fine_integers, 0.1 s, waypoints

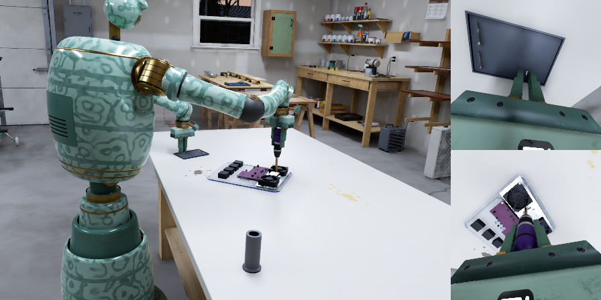R 552 -405 152, 1 0 -100, -7 -100 0, 32. L 500 106 15, 0 0 -100, -98 18 0, 12. Base. Camera -716 -1223 557, 72 63 -28, 66 -75 4
55155,-40493,15195,-31397,1070,-172,3159,49972,10646,1517,-20135,24064,-31,1212,0,0,0

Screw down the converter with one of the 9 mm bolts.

55180,-40445,14812,-31370,1079,-230,7,50014,10625,1497,-20030,24152,-27,1212,-6,-19,-9
